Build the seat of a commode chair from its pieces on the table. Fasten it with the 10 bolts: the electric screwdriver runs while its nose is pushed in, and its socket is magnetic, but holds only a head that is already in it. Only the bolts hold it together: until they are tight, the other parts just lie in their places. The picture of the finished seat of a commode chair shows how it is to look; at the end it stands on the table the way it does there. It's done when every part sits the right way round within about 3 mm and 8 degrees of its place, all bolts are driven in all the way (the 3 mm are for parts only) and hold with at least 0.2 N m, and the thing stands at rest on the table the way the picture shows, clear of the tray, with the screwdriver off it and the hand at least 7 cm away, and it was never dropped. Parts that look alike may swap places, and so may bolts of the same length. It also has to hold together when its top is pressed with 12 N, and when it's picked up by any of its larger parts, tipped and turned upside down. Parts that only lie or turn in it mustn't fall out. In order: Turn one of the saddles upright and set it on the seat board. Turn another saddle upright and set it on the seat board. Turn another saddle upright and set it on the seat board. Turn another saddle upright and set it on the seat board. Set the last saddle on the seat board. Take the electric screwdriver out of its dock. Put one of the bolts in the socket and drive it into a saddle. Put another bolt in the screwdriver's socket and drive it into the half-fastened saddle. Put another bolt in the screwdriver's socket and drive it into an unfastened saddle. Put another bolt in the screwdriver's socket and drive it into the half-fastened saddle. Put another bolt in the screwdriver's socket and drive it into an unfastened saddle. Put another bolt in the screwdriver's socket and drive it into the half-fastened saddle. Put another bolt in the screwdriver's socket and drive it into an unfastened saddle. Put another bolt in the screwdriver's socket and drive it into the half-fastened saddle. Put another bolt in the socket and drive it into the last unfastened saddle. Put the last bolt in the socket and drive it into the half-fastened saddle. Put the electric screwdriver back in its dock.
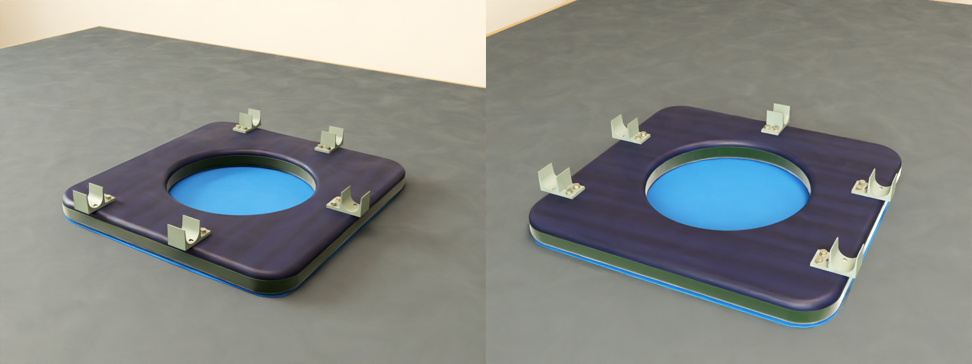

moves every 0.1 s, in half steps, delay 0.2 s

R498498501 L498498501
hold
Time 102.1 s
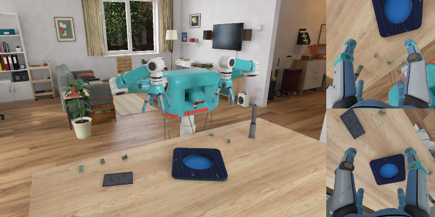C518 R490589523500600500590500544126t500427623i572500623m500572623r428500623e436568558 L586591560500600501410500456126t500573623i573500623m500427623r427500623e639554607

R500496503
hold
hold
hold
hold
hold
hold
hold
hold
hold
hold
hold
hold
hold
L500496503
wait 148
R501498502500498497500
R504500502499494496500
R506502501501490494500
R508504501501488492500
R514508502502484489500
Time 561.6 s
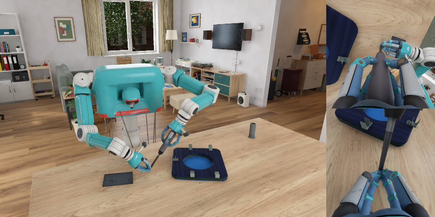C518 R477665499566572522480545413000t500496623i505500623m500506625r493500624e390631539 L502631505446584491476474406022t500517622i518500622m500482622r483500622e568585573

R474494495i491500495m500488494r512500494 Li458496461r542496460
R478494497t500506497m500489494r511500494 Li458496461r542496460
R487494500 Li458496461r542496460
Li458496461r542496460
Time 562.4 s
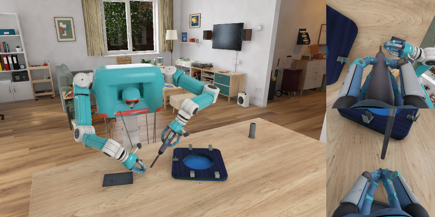C518 R471666498566572522480545413000t500495624i506500624m500507625r492500625e386632539 L502631505446584490476474406022t500517622i518500622m500482622r483500622e568585573

Li458496461r542496460
Li458496461r542496460
Li458496461r542496460
Li458496461r542496460
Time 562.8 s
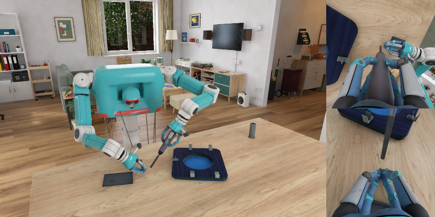C518 R471666498566572522480545413000t500495624i506500623m500507625r492500625e386632539 L502631505446584490476474406022t500517622i518500622m500482622r483500622e568585573

Li458496461r542496460
Li458496461r542496460
Li458496461r542496460
Li458496461r542496460
Li458496461r542496460
Li458496461r542496460
Li458496461r542496460
Li458496461r542496460
Li458496461r542496460
Li458496461r542496460
Li458496461r542496460
Li458496461r542496460
Li458496461r542496460
L500494503503496500500i458496461r542496460
L499492506508486501500i458496461r542496460
L499490506513474500500i458496461r542496460
L498488507516466501500i458496461r542496460
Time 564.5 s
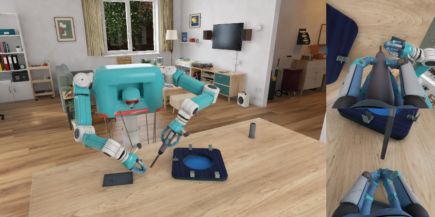C518 R471666498566572522480545413000t500495624i506500623m500507625r492500625e386632539 L502630505446584491479476405022t500517622i518500622m500482622r483500622e568585573

L497486510518462504500i458496461r542496460
L500488510518462504500i458496461r542496460
L502488509520462503500i458496461r542496460
L499486508519462506500i458496461r542496460
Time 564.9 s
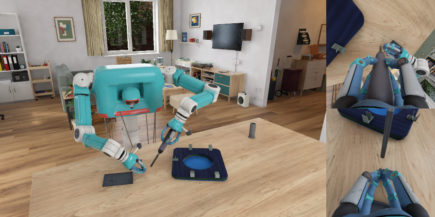C518 R471666498566572522480545413000t500495624i506500623m500507625r492500625e386632539 L502629506448584487505488401022t500517622i518500622m500482622r483500622e569584574

L496488508519460506500i458496461r542496460
L497488510518460504500i458496461r542496460
L499488508518460504500i458496461r542496460
L499488508518462507500i458496461r542496460
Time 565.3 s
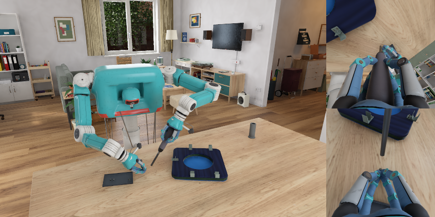C518 R471666498566572522480545413000t500495624i506500623m500507625r492500625e386632539 L502628508450585484538505408022t500517622i518500622m500482622r483500622e571582575

L499488508518462507500i458496461r542496460
L499488508518460507500i458496461r542496460
L499486508518460507500i458496461r542496460
L497488510518462507500i458496461r542496460
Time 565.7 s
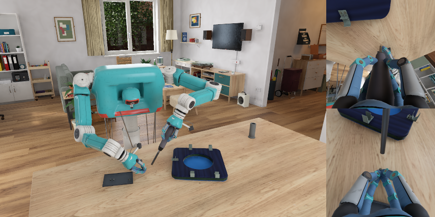C518 R471666498566572522480545413000t500495624i506500623m500507625r492500625e386632539 L502626509451585481560518422022t500517622i518500622m500482622r483500622e572581576

L499488508518460507500i458496461r542496460
L499488508518460507500i458496461r542496460
L499486508516462508500i458496461r542496460
L499486508516462508500i458496461r542496460
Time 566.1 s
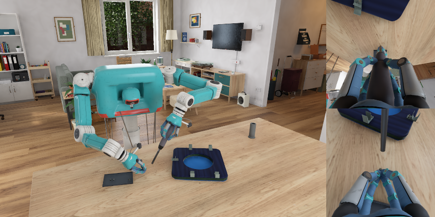C518 R471666498566572522480545413000t500495624i506500623m500507625r492500625e386632539 L501625511453586478581532451022t500517622i518500622m500482622r483500622e573579578

L499488508516464508500i458496461r542496460
L499490508512472506500i458496461m500543456r542496460
L499492506508480504500i458496461r542496460
Li458496461m500543457r542496460
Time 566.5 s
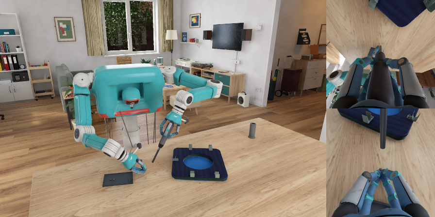C518 R471666498566572522480545413000t500495624i506500623m500507625r492500625e386632539 L501623512454586476588540475022t500517622i518500622m500482622r483500622e574579578

Li458496461r542496460
Li458496461r542496460
Li458496461m500543456r542496460
Li458496461r542496460
Rt500507496i490500495m500488493r512500493 Li458496461m500543457r542496460
R505496504t500514491i480500487m500478485r522500485 Li458496461r542496460
R515494507t500522484i470500476m500468474r533500474 Li458496461r542496460
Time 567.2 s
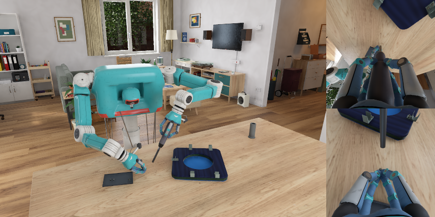C518 R471666498566572522480545413000t500495624i506500623m500507625r492500625e386632539 L501623512455586475589541481022t500517622i518500622m500482622r483500622e574579579

R520492507t500525480i466500469m500464467r536500467 Li458496461m500543456r542496460
R523492508 Li458496461r542496460
R520492507 Li458496461m500543457r542496461
R518492507 Li458496461r542496460
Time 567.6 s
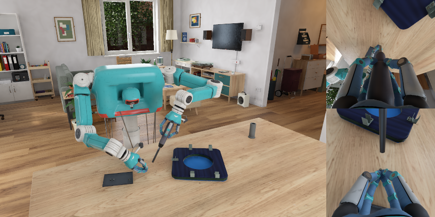C518 R474665499566572522480545413000t500496623i505500623m500506624r494500624e388631539 L501623512455586475589541481022t500517622i518500622m500482622r483500622e574579579

R511492504 Li458496461r542496460
Li458496461m500543456r542496460
Li458496460r542496460
Li458496461m500543457r542496461
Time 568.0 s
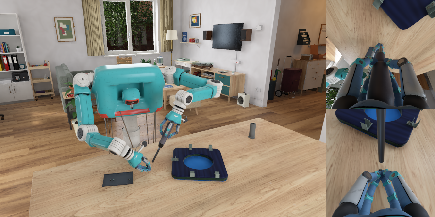C518 R478664500566572522480545413000t500496623i505500623m500506624r494500624e391631539 L501623512455586475589541481022t500517622i518500622m500482622r483500622e574579579

Li458496461r542496460
Li458496461r542496461
Li458496460m500543456r542496460
Li458496460r542496460
Li458496461m500543457r542496461
Li458496461r542496460
Li458496461r542496461
Li458496460m500543456r542496460
Li458496460r542496460
Li458496461r542496461
Li458496461m500543457r542496460
Li458496461r542496460
Li458496461r542496461
Li458496460m500543456r542496460
Li458496460r542496460
Li458496461r542496461
Li458496461m500543457r542496460
Li458496461r542496460
Li458496461r542496461
Li458496460m500543456r542496460
Li458496460r542496460
L498498501i458496461r542496461
L497504502i458496461m500543457r542496460
L496510501i458496461r542496460
L494512499i458496461r542496461
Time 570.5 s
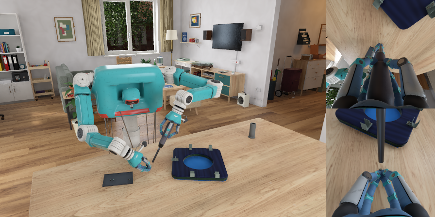C518 R478664500566572522480545413000t500496623i505500623m500506624r494500624e391631539 L501624512455586475589541481022t500517622i518500622m500482622r483500622e574579579

L494512499i458496460m500543456r542496460
L494512499i458496460r542496460
L494508499i458496461r542496461
L494506499i458496461m500543457r542496461
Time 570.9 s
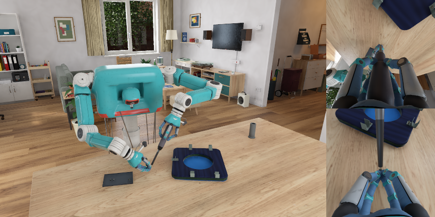C518 R478664500566572522480545413000t500496623i505500623m500506624r494500624e391631539 L500627512455586475589541481022t500517622i518500622m500482622r483500622e573581578

L497500500492514496500i458496461r542496460
L500496500481532491500i458496461r542496460e500492500
L500496503477542489500i458496461r542496461
L501496504478544487500i458496461r542496461
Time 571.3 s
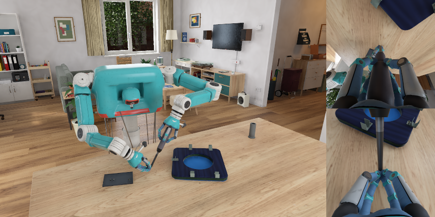C518 R478664500566572522480545413000t500496623i505500623m500506624r494500624e391630539 L499630511455586475588538472022t500517622i518500622m500482622r483500622e572582577

L500496503478544487500i458496460m500543456r542496460
L500494500477542489500i458496461m500543457r542496461
L500496500477542489500i458496461r542496461
L500496503478544487500i458496461r542496461
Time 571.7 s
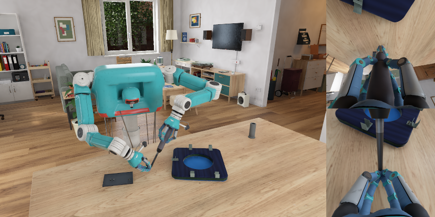C518 R478664500566572522480545413000t500496623i504500623m500506624r494500624e391630539 L499630511454586476578525443022t500517622i518500622m500482622r483500622e572581577

L498494501478544487500i458496461r542496461
L498494501476544488500i458496460r542496460
L498496501476544488500i458496460r542496460
L501496502478544487500i458496461r542496461
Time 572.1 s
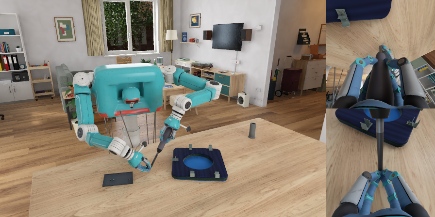C518 R478664500566572522480545413000t500496623i504500623m500506624r494500624e391630539 L499630511454585476556507417022t500517622i518500622m500482622r483500622e572581577

L501496502479542488500i458496461r542496461
L500496503477544489500i458496461r542496461
L498496501476544488500i458496461r542496461
L497496500478542487500i458496460m500543456r542496460
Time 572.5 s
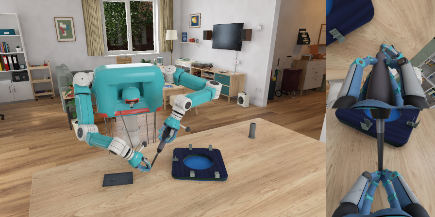C518 R478664500566572522480545413000t500497623i504500623m500506624r494500624e391630539 L499630511453585477521485403022t500517622i518500622m500482622r483500622e572580577

Ri468500470 L498496501478542487500i458496461m500543457r542496461
L500496503479542488500i458496460r542496460
L500496503485530493500i458496460r542496460
Li458496461r542496461
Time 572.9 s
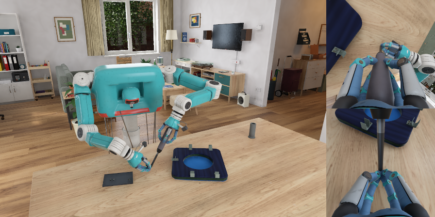C518 R478664500566572521480545413000t500496623i504500623m500506624r494500624e391630539 L499630511454586477491470405022t500517622i518500622m500482622r483500622e572580577

Li458496461r542496461
Li458496461r542496461
Li458496461r542496461
Li458496461r542496461
Rt500521484i471500475m500467472r533500473 Li458496461r542496461
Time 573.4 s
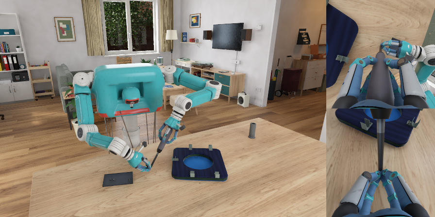C518 R478664500566572522480545413000t500496623i504500623m500506624r493500624e391630539 L499630511454586477478464409022t500517622i518500622m500482622r483500622e572580577

Rt500517488i476500482m500473479r527500480 Li458496461r542496461
Rt500514491i480500486m500477484r523500484 Li458496461r542496461
Rt500512493i484500489m500480487r520500487 Li458496461r542496461
R497498500t500510494i486500491m500483489r517500489 Li458496461r542496461
R493504498t500509495i488500493m500485491r515500491 Li458496461r542496461
R486510495t500508496i489500494m500486492r514500492 Li458496460r542496460
R478506494t500507496i490500494m500487493r513500493 Li458496460m500543456r542496460
R474498492i490500494m500488493r512500493 Li458496460r542496460
R478494494t500506497i491500495r512500494 L501494502i458496460m500543457r542496460
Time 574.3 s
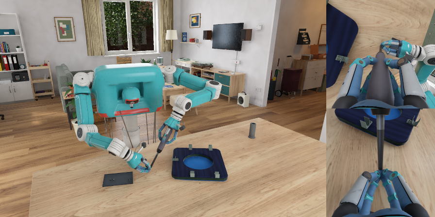C518 R477666499566572522480545413000t500496623i506500623m500507624r493500624e390630539 L499630511454586477478464409022t500517622i518500622m500482622r483500622e572580577

R482494496m500488494 Li458496461r542496461
R490494497m500489494r511500494 Li458496460r542496460
Ri492500496 Li458496460r542496460
Li458496460r542496460
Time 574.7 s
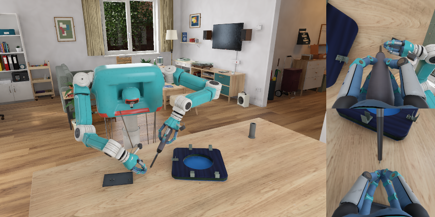C518 R472666497566572522480545413000t500495624i505500623m500507625r492500625e387631539 L499630511453586478478464409022t500517622i518500622m500482622r483500622e572580577

Li458496460r542496460
Li458496461r542496461
Li458496461r542496461
Li458496460r542496460
Li458496460r542496460
Li458496460r542496460
Li458496461r542496461
Li458496461r542496461
Li458496460r542496460
Li458496460r542496460
Li458496460r542496460
Li458496461r542496461
Li458496461r542496461
Li458496461r542496461
Li458496460r542496460
Li458496460r542496460
Li458496460r542496460
Li458496461r542496461
Li458496461r542496461
Li458496461r542496461
Li458496460r542496460
Li458496460r542496460
R496492501t500505497i492500496 L504492502499500498500i458496461r542496461
R482480496497496500500t500502498i496500497m500494496r506500496 L522478496501500494500i458496461r542496461
R470470493487488500500t500495499i503500499m500502498r499500498 L543464488506500491500i458496461r542496461
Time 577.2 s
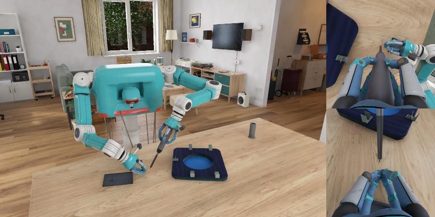C518 R472666497566572522480545413000t500495624i506500624m500507625r492500625e387631539 L499630511453586478478464409022t500517622i518500622m500482622r483500622e572580577

R465474493469468498500t500492499i508500499m500506498r494500498 L563456481508500487500i458496460r542496460
R468484497454450499500t500492500i507500500m500506499r495500499 L575454477508500484500i458496460r542496460
R472490496447440499500 L584458475509500481500i458496460r542496460
R475492496447436499500 L590466473510500480500i458496461r542496461
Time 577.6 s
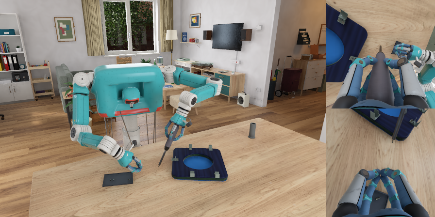C518 R465661495563575521496530405006t500490623i510500622m500510623r490500623e382630537 L510624507461590481476470408022t500517622i518500622m500482622r483500622e573575577

R476494498448436501500 L591476475510500480500i458496461r542496461
R474498499450434500500 L591482475510500480500i458496461r542496461
R476496501453432500500 L591486475510500480500i458496461r542496461
R477496499455430503500 L590488473510500480500i458496461r542496461
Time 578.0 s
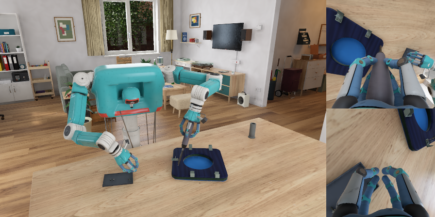C518 R459661495554583517543491410014t500486623i513500623m500514623r487500623e376626532 L530618501474596489472481406022t500517622i518500622m500482622r483500622e573568575

R479498498455428503500 L591490472509498478500i458496461r542496461
R479498498458428504500 L590492473509498478500i458496460m500543456r542496460
R477498499461428504500 L579494476509500481500i458496460r542496460
R477498499464426505500 L564496482507500485500i458496460r542496460
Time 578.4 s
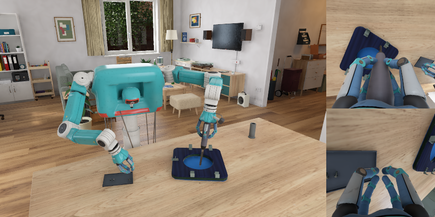C518 R454661494542590514585466459014t500486623i513500623m500514623r487500623e370620526 L554617494491600497470495405022t500517622i518500622m500482622r483500622e568563568

R478500501466426505500 L544500490504500489500i458496461r542496461
R480500500468424507500 L528506494502500493500i458496461r542496461
R479500498470422507500 L510508497i458496461r542496461
R479500498473422507500 L503508500i458496461r542496461
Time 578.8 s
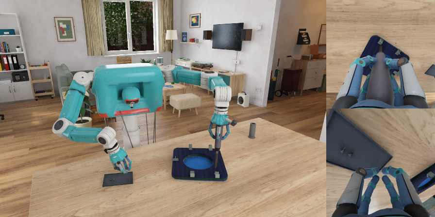C518 R449662494533594511593466513014t500486623i513500623m500514623r487500623e368616522 L564618491498600502470501405022t500517622i518500622m500482622r483500622e564563564

R478500501473422507500 Li458496460r542496460
R478500501476422508500 Li458496460r542496460
R479498498480422510500 Li458496461r542496461
R480498500481420511500 Li458496461r542496461
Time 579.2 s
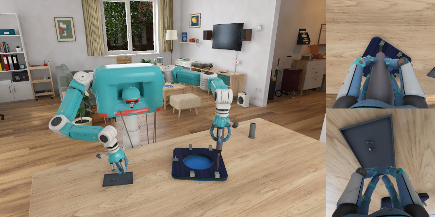C518 R444663493522597507569479569014t500486623i513500623m500514623r487500623e366611518 L565620491499600501470501405022t500517622i518500622m500482622r483500622e563564563

R478500501483420510500 Li458496461r542496461
R478500501486418511500 Li458496460r542496460
R480500500488424511500 Li458496460r542496460
R483500500491430512500 Li458496461r542496461
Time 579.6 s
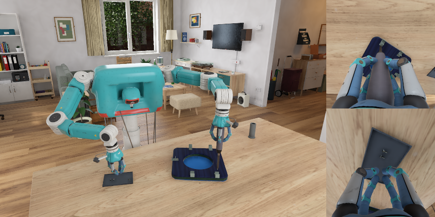C518 R439663492510599504517495598014t500486623i513500623m500514623r487500623e365605514 L565620491499600501470501405022t500517622i518500622m500482622r483500622e563564563

R486500501493442510500 Li458496461r542496461
R488500501496456508500 Li458496461r542496461
R491498502498476504500 Li458496460r542496460
Li458496460r542496460
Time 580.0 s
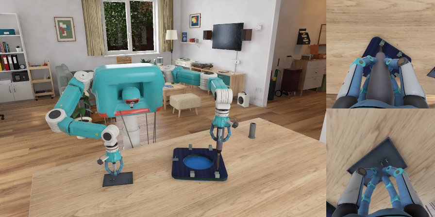C518 R436664492501600500469500595014t500486623i513500623m500514623r487500623e366600511 L565620491499600501470501405022t500517622i518500622m500482622r483500622e563564563

Li458496461r542496461
R501496502500500500500 Li458496461r542496461
Li458496461r542496461
Li458496460r542496460
Li458496460r542496460
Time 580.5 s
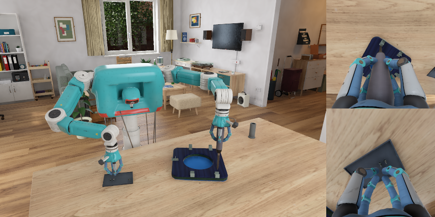C518 R435664492500600500462500593014t500486623i513500623m500514623r487500623e366599511 L565620491499600501470501405022t500517622i518500622m500482622r483500622e563564563

Li458496461r542496461
Li458496461r542496461
Li458496461r542496461
Li458496460r542496460
Li458496460r542496460
Li458496461r542496461
Li458496461r542496461
Li458496461r542496461
Li458496460r542496460
Li458496460r542496460
Li458496461r542496461
Li458496461r542496461
Li458496461r542496461
Li458496460r542496460
Li458496460r542496460
Li458496461r542496461
Li458496461r542496461
Li458496461r542496461
Li458496460r542496460
Li458496460r542496460
Li458496461r542496461
Li458496461r542496461
Li458496461r542496461
Li458496460r542496460
Li458496460r542496460
Li458496460r542496460
Li458496461r542496461
Li458496461r542496461
R498500501 L498496501i458496460r542496460
R498510501500498500500 L500500500i458496460r542496460
R500520503500494500500 L503506500i458496460r542496460
R500524503500494500500 L503508500i458496461r542496461
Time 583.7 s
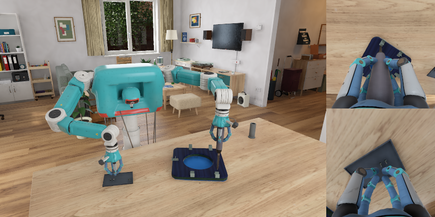C518 R435665492500600500462500592014t500486623i513500623m500514623r487500623e366600511 L565621491499600501470501405022t500517622i518500622m500482622r483500622e562564563

R500522503 L501508502i458496461r542496461
R500518503 L500506503i458496460r542496460
R500512503 L500504503i458496460r542496460
R498504501 L498502501i458496460r542496460
